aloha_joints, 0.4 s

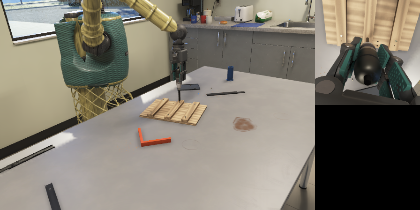R joints 157 36 1 113 -49 -52 -46, 642 -439 935, 0 -5 -100, -92 40 -2, 33. Torso joints 528. Base. Camera 831 -1718 1374, -22 88 -42, 98 21 -6
[2.745, 0.630, 0.026, 1.970, -0.853, -0.902, -0.799, 0.29, 0.528, 0.000, 0.000, 0.000]

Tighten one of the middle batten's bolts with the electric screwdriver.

[2.745, 0.603, 0.001, 1.968, -0.813, -0.884, -0.695, 0.21, 0.528, 0.000, 0.000, 0.000]
